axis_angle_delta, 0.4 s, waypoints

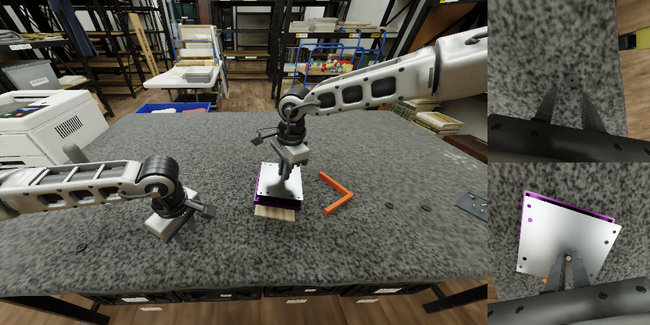R 479 -132 117, 2 -4 -100, 95 30 1, 12. L 343 141 39, 0 0 -100, -87 49 0, 36. Base. Camera 126 -2 455, 77 -2 -64, -3 -100 0

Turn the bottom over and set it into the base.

right position: 0.0 0.0 -0.9; rotation: 0.94 0.10 -0.31 0.2; gripper: 0.0
left position: 0.0 0.0 0.0
base: 0.0 0.0 0.0
